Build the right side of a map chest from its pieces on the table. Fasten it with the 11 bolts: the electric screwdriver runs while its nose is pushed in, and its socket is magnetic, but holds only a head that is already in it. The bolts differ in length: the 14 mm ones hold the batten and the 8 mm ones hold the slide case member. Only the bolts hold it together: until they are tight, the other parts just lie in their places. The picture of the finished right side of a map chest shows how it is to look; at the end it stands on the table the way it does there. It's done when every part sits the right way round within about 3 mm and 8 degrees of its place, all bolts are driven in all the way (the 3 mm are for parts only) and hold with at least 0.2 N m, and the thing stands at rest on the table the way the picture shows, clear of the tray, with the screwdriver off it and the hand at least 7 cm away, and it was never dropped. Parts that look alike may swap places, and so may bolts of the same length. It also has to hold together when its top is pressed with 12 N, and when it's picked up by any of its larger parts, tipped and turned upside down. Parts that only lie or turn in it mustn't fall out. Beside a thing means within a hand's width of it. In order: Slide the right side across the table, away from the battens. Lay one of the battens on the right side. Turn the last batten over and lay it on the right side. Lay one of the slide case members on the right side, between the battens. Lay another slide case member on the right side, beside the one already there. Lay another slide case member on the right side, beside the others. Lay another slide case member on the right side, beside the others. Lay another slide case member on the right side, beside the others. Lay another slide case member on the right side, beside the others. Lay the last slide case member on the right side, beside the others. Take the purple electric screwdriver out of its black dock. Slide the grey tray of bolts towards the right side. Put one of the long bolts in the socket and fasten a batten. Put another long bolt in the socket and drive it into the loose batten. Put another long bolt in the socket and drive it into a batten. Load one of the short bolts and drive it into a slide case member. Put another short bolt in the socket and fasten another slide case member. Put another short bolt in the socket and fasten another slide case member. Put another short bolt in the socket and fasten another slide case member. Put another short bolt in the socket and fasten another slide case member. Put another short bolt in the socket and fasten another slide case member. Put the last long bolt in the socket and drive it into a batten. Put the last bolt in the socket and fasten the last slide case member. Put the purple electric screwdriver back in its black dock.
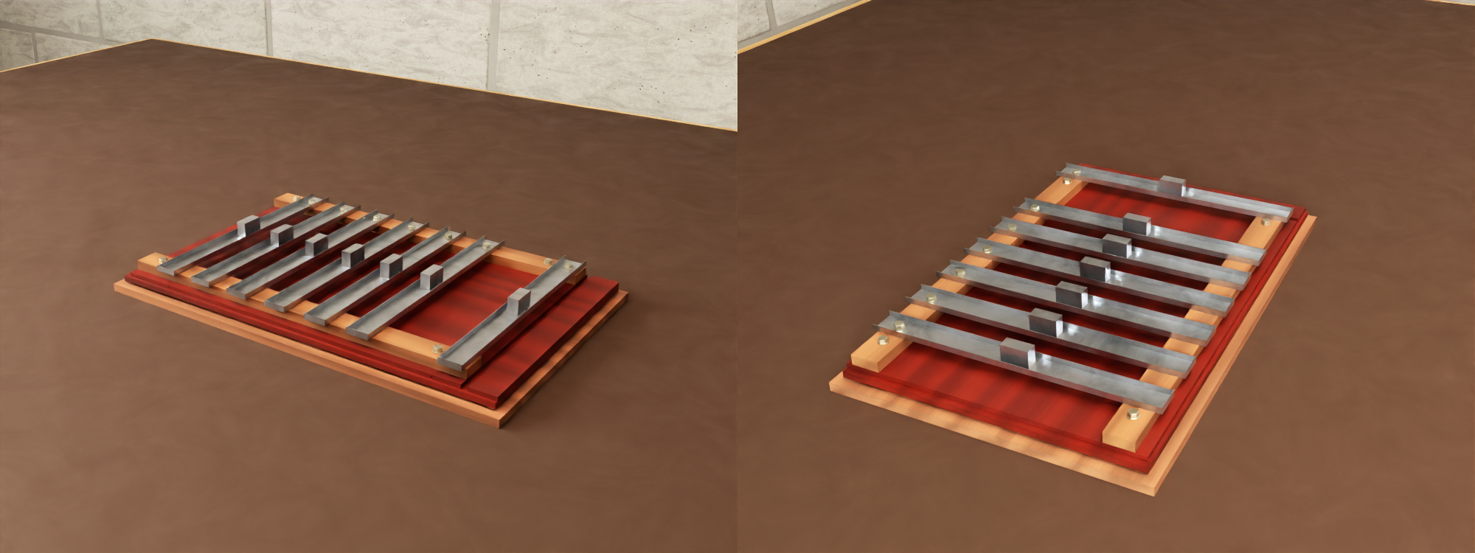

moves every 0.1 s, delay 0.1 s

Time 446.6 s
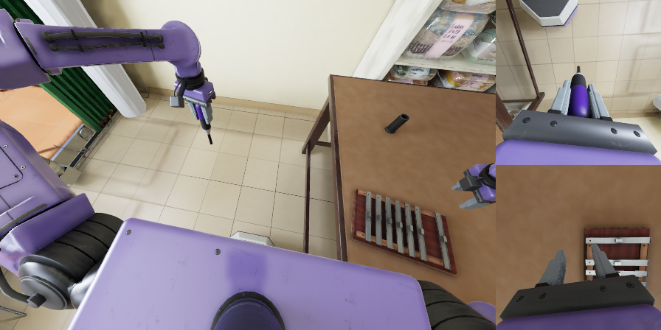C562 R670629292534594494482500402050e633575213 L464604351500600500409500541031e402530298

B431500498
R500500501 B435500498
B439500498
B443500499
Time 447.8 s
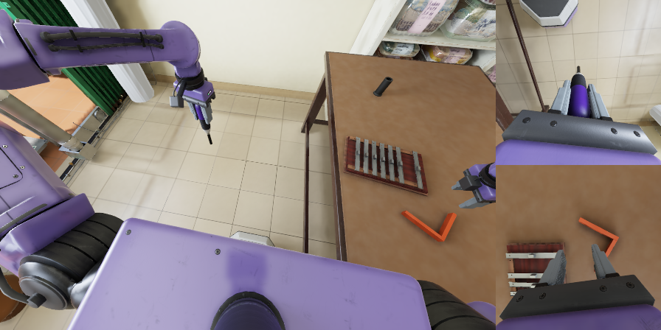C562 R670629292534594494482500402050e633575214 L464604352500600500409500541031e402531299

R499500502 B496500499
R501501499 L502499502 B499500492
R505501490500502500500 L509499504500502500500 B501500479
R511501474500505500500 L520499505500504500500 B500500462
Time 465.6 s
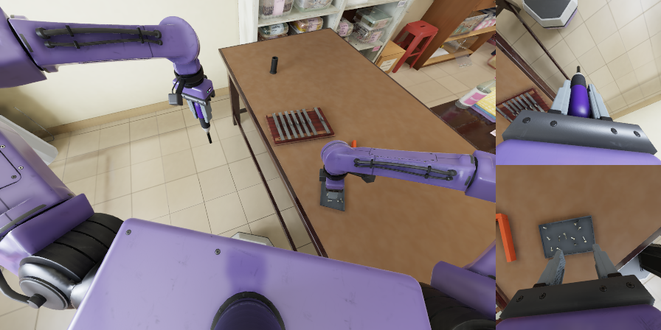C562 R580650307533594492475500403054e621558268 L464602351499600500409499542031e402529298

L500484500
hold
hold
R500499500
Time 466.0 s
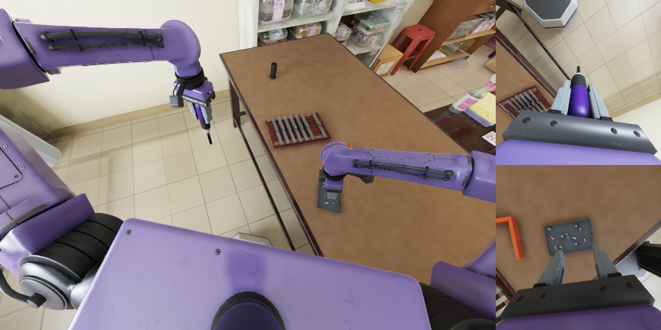C562 R580652307533594492475500403054e621559269 L464603352499600500409499542031e402531298

L500498499
hold
hold
hold
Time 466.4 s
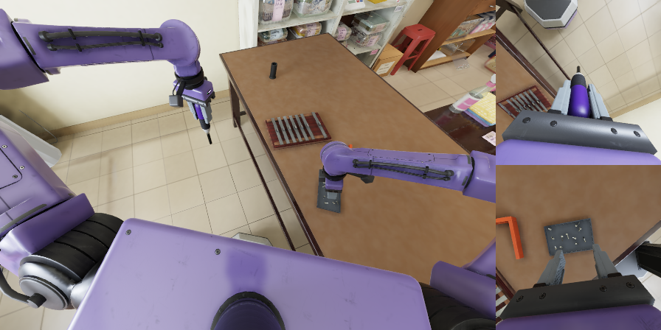C562 R580652307533594492475500403054e621559268 L464603351499600500409499542031e401530298

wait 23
R500500500500501500526 L500503500500497500500
R499501502501505501500 L500511500500492500500
R499502505503511502500 L500523500500484500500
R499503509505518503500e501504500 L501538499500475500500
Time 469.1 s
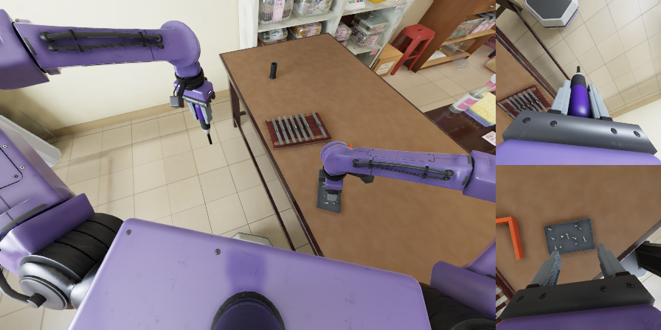C562 R580652307533594491474500404080e621559269 L464604352499600500408499539031e402531298

R499505512507526503500 L501545498500471500500
R498506516508533504500 L501543498500473500500e508505511
R498507518508539505500 L500532498500480500500
R497507520508541506500 L500518499501488500500
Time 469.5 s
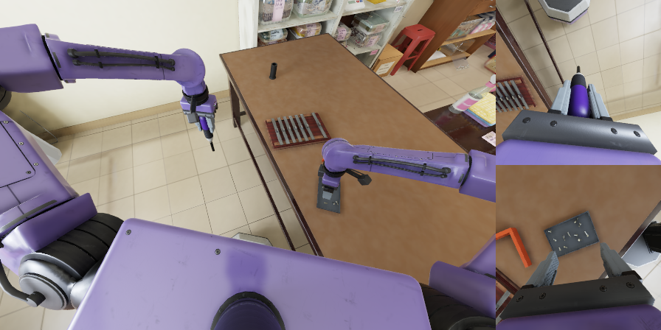C562 R580654311527596490450505413080e621560269 L464618351499600500401499512031e404532301

R497508520507542506500e498505504
R498508521506543505500
R498508521505543505500 L500499499
R498507522504543504500e496505507
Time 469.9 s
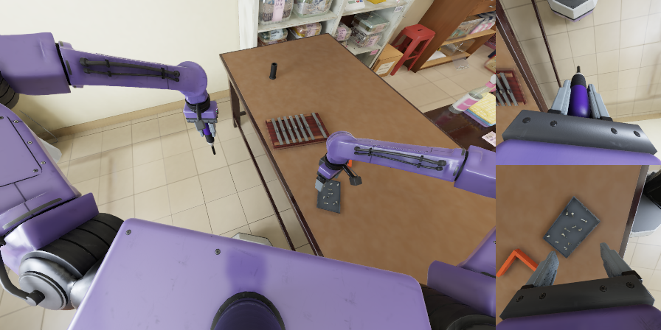C562 R579656317516598487416507446080e620561271 L464622351499600501400499501031e405532302

R498507521502543504500
R498507520501543504500
R498507519500542504500
R498506517499538503500e494505507
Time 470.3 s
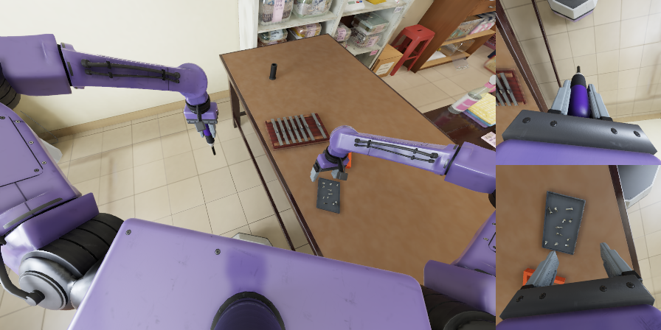C562 R578660324505599485400504492080e618563273 L464624351499600501400499501031e405533303

R497505515499531503500
R498504511499523502500
R498502508499515501500
hold
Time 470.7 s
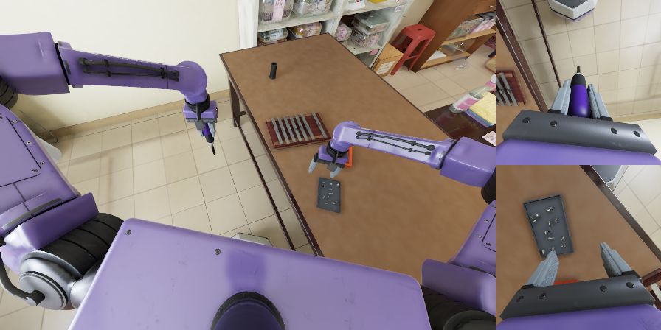C562 R578660329495599484405501530080e616563276 L464622351499600501400499501031e405532302

hold
hold
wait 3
B500500502
R497500502500499500500 L496499499500499500500 B500500511
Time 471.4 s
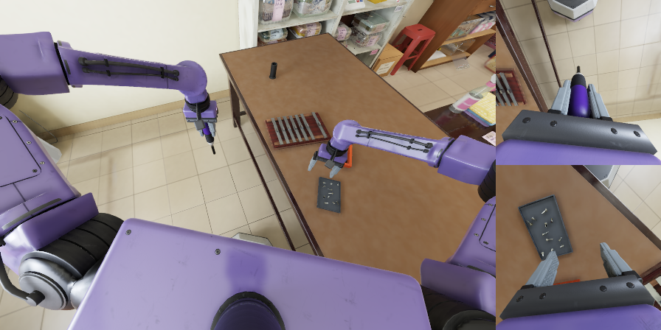C562 R577661330494598483407501536080e616563276 L464622351499600501400499501031e405532302

R490500507500497500500 L488499497500497500500 B500500526
R480499513500495500500 L477499493500495500500 B500500542
R470499518500493500500 L467499490500493499500 B500500555
R467499520500492500500e477506522 L463499488499492499500 B500500566
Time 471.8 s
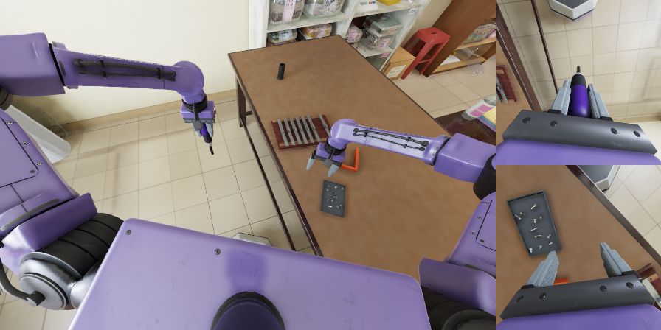C562 R575661332494598483406500534080e613563279 L461622350499600501400499499031e402532301

R469499518501492500500 L465499488499493500500e472506480 B500500573
R474499514501494500500 L472499489499494500500 B500500577
R481500510501496500500 L481499491500496501500 B500500577
L489499494500497501500 B500500575
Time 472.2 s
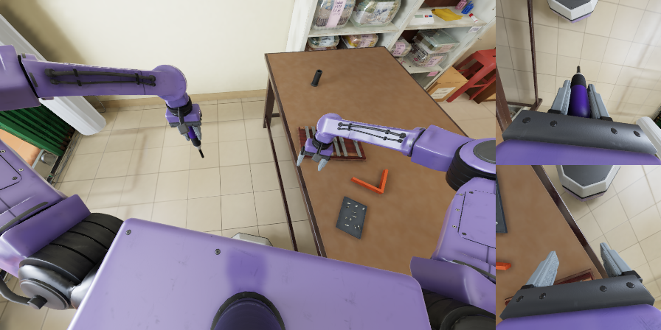C562 R566661338496598483403500526080e607566285 L451623347500600500400500491031e394534294

R497500501 L497498498 B500500568
R506500497500501500500 L506498502500501500500 B500500559
R515500492500503500500 L516498505500503500500 B500500546
R523500487500505501500 L524499508500506500500 B500500532
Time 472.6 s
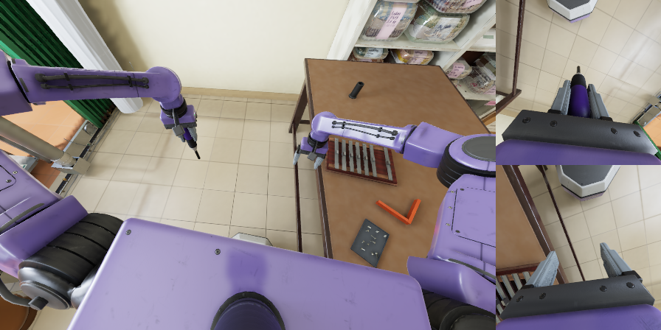C562 R563661339496598483403501524080e605566287 L448623346500600500401500489031e393535292

R529500483500507501500e524497480 L532499510500507500500 B500500516
R533500480500508501500 L536499511501508500500e527496522
R531500480500508500500 L536498510501508500500
R524501483500506500500 L529499508501506500500
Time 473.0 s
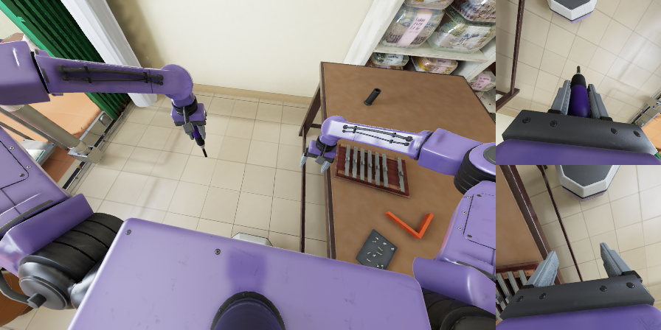C562 R571662335495598483405500531080e611566281 L457623349499600500400499496031e400533298

R515499489 L518498505
R507499494 L509499503500502499500
hold
L501499500
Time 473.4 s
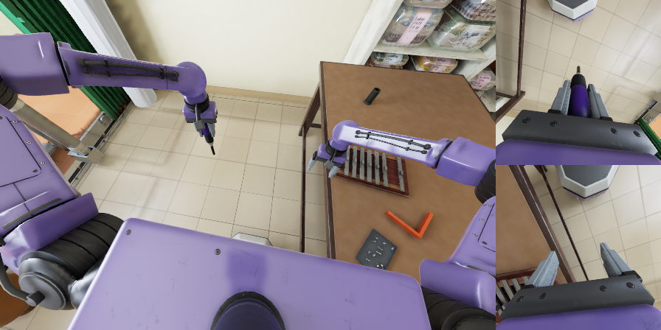C562 R577661331494599484407500536080e616565276 L464623351499600500400499501031e405532302

R501500499500501500500
hold
hold
hold
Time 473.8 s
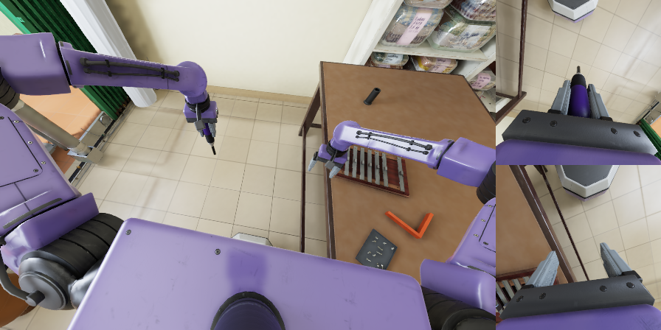C562 R577661330494598484407500536080e616564276 L464623351500600500400500502031e405533302

R499500500
R500500500
hold
B504500500
B510500500
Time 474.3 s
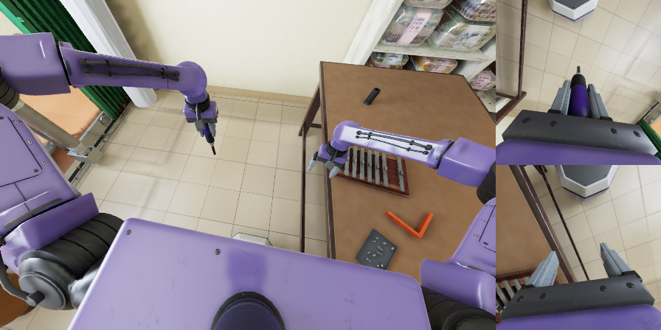C562 R577661330494598484407500537080e616564276 L464623351500600500400500501031e405533302

B519500500
B528500500
B536500501
B543500501
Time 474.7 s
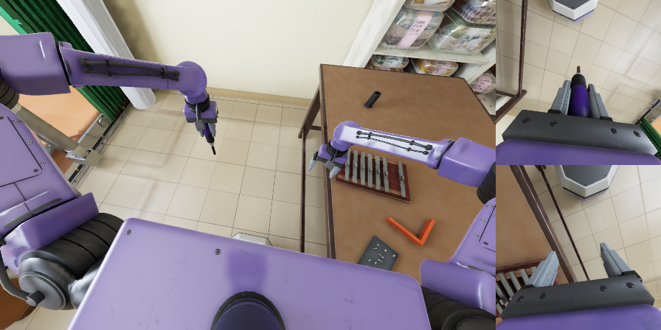C562 R578661331494599484407500537080e616565275 L464622351500600500400500501031e405533301

B550500501
B557500500
B562500500
B567500501
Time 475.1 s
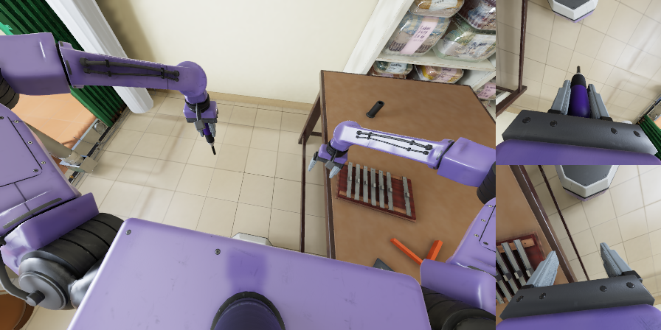C562 R578661331494599484407500537080e616564274 L464622351500600500400500501031e405533300

L500500501 B571500501
R499500501 B574500501
B575500501
B576500501
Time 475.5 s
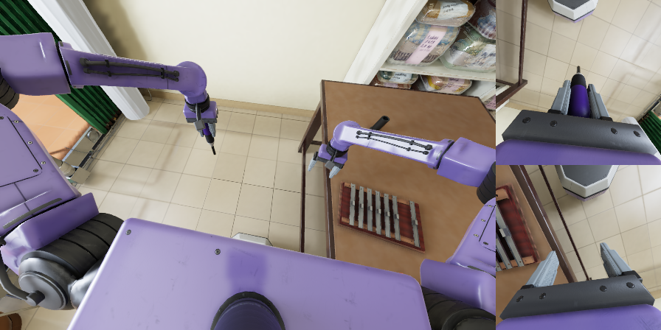C562 R577661330494599484407500537080e616564272 L464623351500600500400500501031e404533299

B576500501
B574500501
B572500501
B569500501
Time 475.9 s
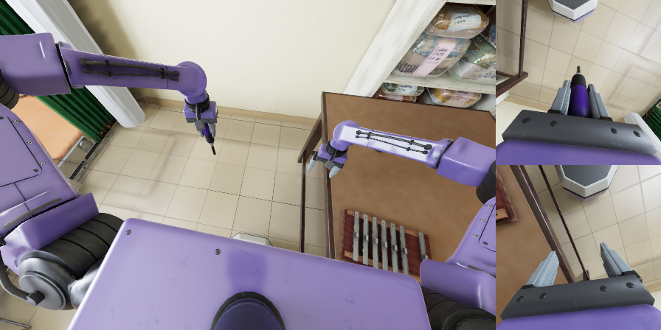C562 R577661330494598484407500537080e615564272 L464623351500600500400500501031e404533298

B565500501
B560500501
R500499498 B554500501
B547500501
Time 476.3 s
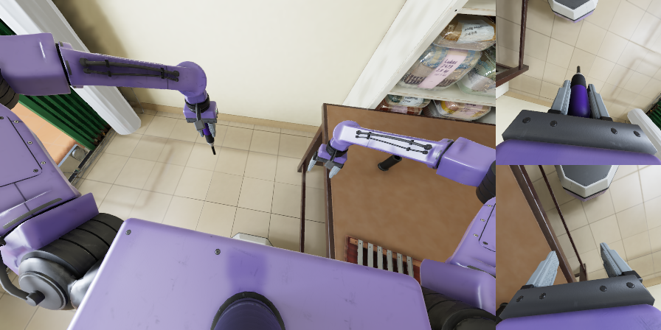C562 R577661330494598484407500537080e615564273 L464623351500600500400500501031e404533299

R501499497 L500498498 B540500500
B532500500
B524500500
B516500500
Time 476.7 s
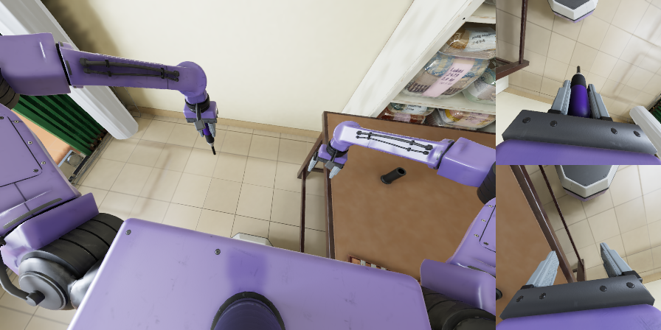C562 R577662330494598484407500537080e616564274 L464623351500600500400500501031e405533301

hold
L501498498 B502500497
R502499496 L503498498 B499500492
R506499494500502500500 L508498500500502500500 B500500485
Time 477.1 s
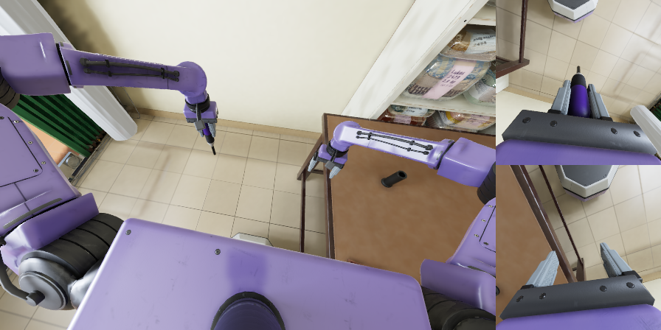C562 R578661330494598484407500537080e616564276 L464623351500600500400500501031e405533302

R511500492500503500500 L513499503500503500500 B500500478
R514500491500504500500 L517499505500504500500 B500500471
R516501489500504500500 L519499505500504500500 B499500464
R516500487500504500500 L519498503500504500500 B500500458
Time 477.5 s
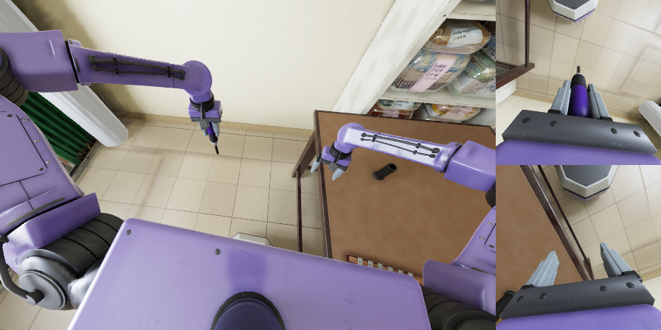C562 R581661327493598484408500540080e618564275 L468623352500600500400500505031e407532302

R515499487500504500500 L518498502501504500500 B500500453
R513499488500503500500 L518498502501504500500 B500500448
R512500489500503500500 L516499503500504500500 B500500442
R512500489500503500500e510502486 L516499502500503500500 B500500436
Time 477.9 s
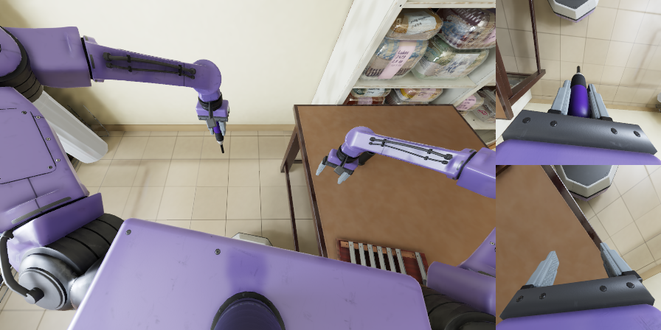C562 R585661324493599485410500543080e620563272 L474623353500600500400500509031e411532305

R512500489500504500500 L516498502500503500500e510503507 B500500432
R512500489e508503486 L515498501501503500500 B500500428
R510501489500503500500 L514499501500503500500 B500500424
R509499491500503500500 L512498501500503500500 B500500420
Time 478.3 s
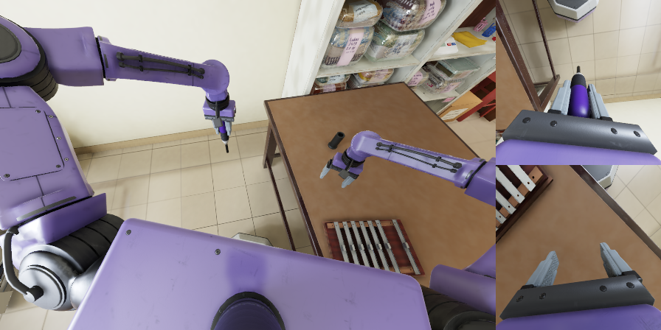C562 R589661320492599485412500547080e623564268 L479623354500600500401500513031e414532307

R508499492 L511498501500503500500 B500500417
R508499492500502500500 L510499501 B500500415
R507500493500502500500 L510499500 B500500412
R506500494 L508499500500501500500 B500500411
